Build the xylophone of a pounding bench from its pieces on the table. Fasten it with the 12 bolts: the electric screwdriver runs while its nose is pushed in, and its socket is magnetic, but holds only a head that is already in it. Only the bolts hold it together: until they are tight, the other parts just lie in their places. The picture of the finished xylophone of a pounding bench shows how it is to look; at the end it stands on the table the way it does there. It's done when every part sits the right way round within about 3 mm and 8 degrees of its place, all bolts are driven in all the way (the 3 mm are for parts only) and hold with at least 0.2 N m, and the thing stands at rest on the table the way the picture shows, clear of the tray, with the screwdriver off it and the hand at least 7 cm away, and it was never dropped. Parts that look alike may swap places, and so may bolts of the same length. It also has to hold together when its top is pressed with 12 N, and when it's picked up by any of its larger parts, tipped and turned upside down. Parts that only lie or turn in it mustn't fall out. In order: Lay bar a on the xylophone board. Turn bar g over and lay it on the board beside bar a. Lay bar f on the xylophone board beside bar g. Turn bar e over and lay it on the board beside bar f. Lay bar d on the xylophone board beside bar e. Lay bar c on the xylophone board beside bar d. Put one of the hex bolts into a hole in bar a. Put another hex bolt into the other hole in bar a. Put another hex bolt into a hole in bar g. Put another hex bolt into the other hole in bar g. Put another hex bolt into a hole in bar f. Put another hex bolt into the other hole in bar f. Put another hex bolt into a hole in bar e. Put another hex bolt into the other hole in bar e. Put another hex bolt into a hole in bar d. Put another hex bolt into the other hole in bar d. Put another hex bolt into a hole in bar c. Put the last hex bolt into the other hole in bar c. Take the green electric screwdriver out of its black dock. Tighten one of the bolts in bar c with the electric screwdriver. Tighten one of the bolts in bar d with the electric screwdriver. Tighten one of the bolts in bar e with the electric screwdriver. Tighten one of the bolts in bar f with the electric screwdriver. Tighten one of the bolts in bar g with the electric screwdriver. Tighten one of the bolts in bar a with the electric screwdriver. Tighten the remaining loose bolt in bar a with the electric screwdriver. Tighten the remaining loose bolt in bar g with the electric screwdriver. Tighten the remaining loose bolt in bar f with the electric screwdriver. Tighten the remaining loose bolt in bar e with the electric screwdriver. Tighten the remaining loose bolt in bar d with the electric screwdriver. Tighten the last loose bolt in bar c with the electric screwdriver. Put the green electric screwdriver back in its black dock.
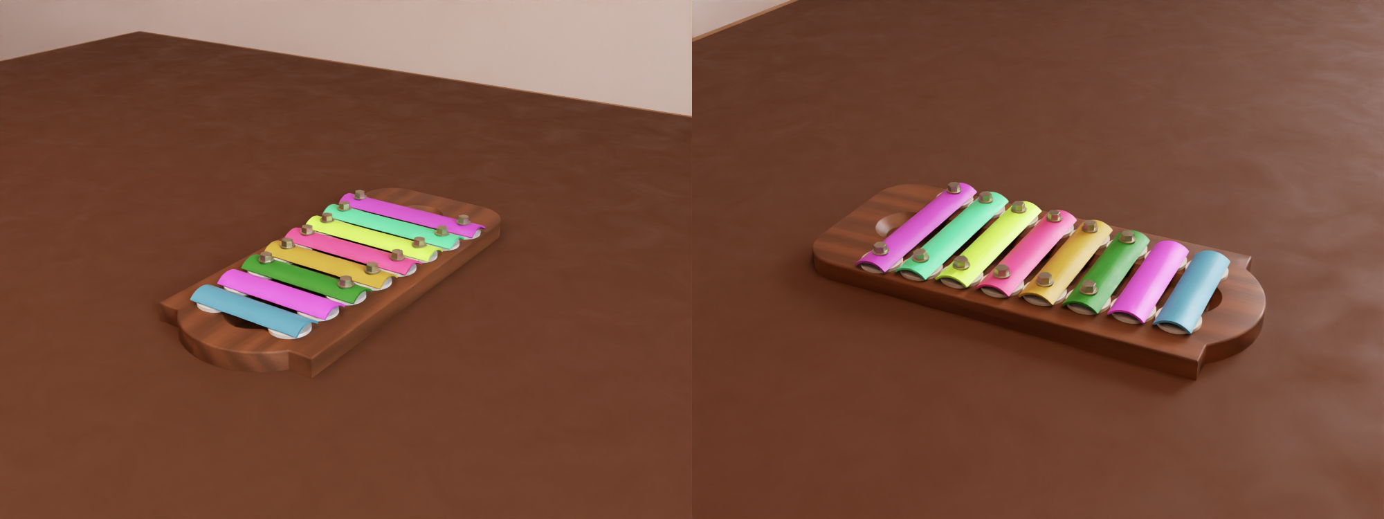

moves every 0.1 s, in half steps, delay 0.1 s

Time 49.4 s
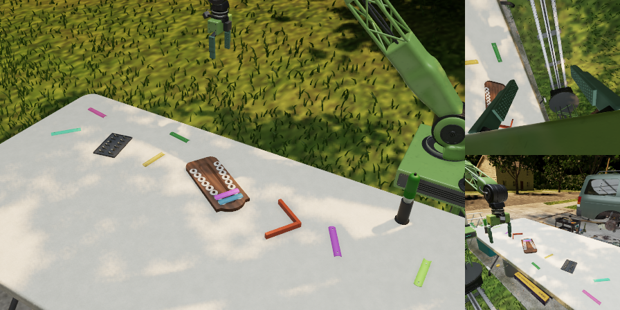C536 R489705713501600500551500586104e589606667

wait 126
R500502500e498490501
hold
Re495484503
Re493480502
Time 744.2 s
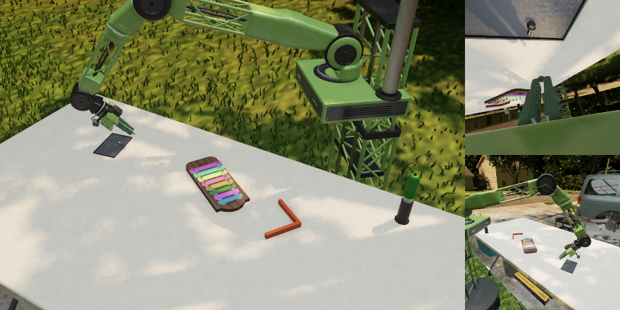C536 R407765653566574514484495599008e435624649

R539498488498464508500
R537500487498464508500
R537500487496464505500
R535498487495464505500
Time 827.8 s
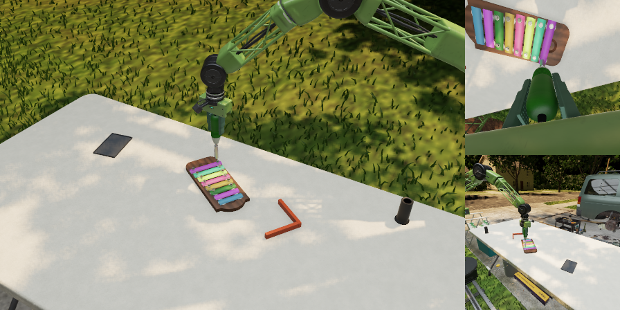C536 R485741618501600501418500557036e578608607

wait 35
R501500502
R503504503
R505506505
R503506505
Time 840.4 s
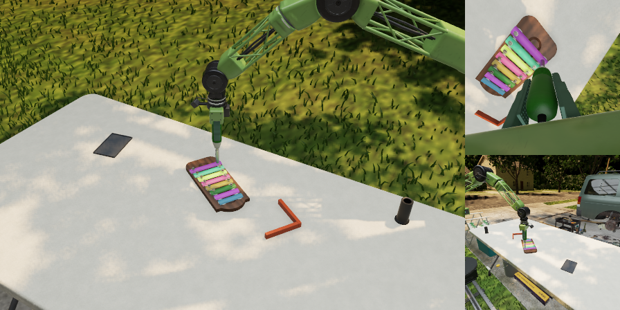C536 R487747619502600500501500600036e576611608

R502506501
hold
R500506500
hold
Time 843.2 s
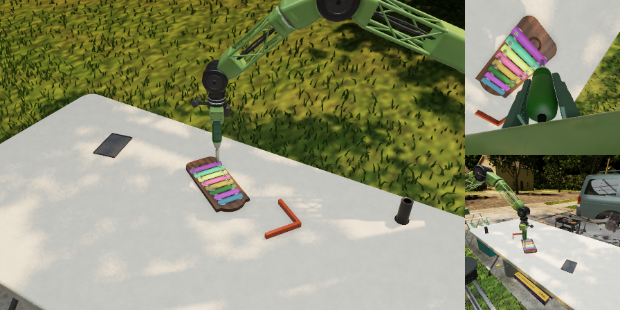C536 R487747619501600500501500600036e577610608

R500494500
R500494500
hold
R498494499
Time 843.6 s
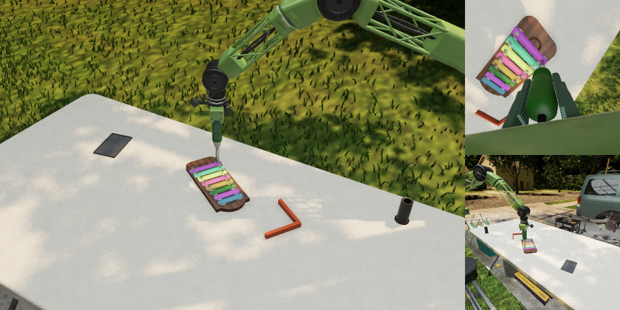C536 R487746619502600500501500600036e577610608

R498492499
R500492500
hold
hold
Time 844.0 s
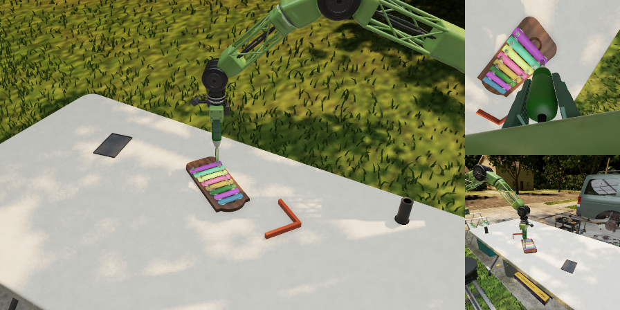C536 R487745618501600500501500600036e577609608

hold
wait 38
R501494496
R506484487
R511480476
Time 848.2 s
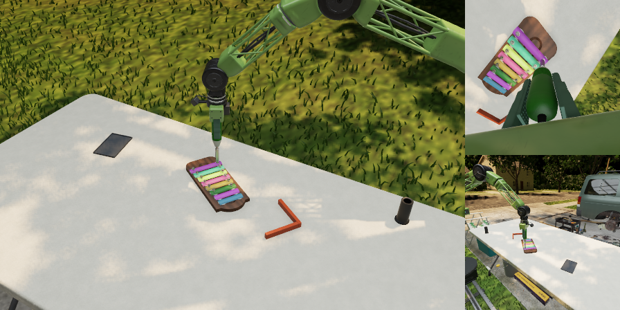C536 R488744617501600500501500600036e577608607

R512486470
R509496474
R506504485
R504508493
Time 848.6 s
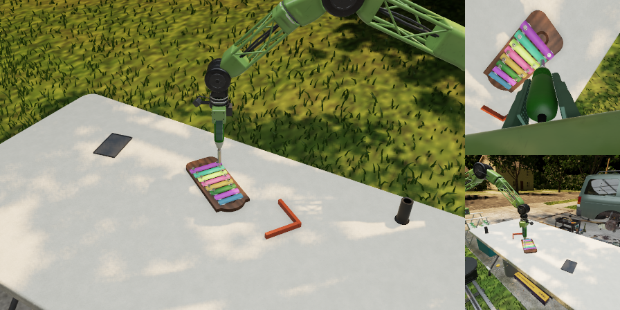C536 R490743612501600500501500600036e578605603

R501508498
R500504500500494500500
R500502500500480500500
R500502500500470500500
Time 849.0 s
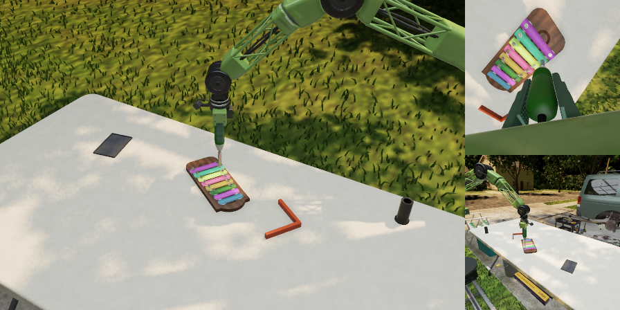C536 R490745612501600500494500600036e578607603

R502500501500466500500
R502500501500464500500
R502502501501464498500
R498502499501464498500
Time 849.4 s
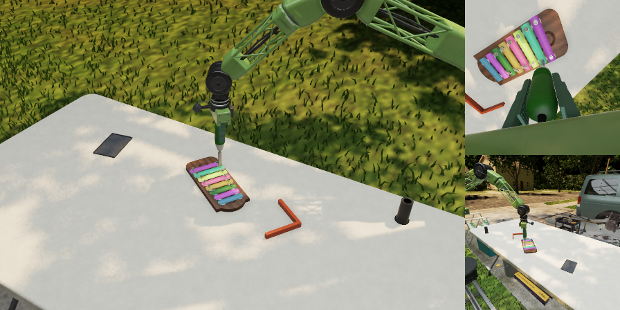C536 R489745612501600501467500594036e578606603

R498502499500464500500
R498502499500464500500
R501502498502464501500
R502502499502464501500
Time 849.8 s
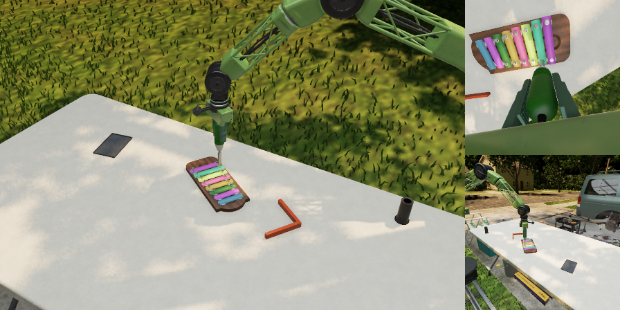C536 R489745612501600501442500581036e578607603

R504502501500464500500
R503502503501464498500
R499500502500466500500
R499498502500472500500
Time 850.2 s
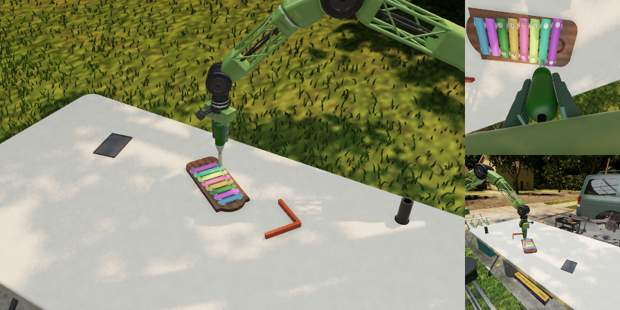C536 R489745612500600501422499562036e578607603

R499500502501484498500
hold
R502502501
R502504501
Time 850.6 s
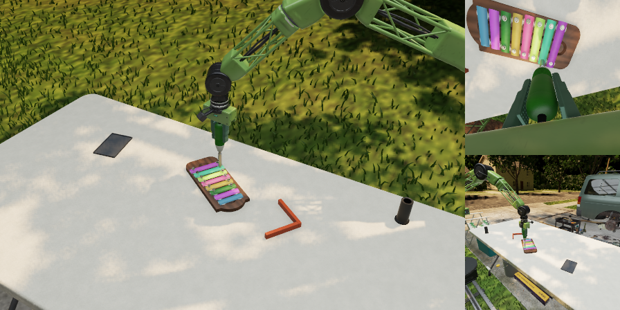C536 R488746612500600501418499557036e578607603

hold
hold
hold
hold
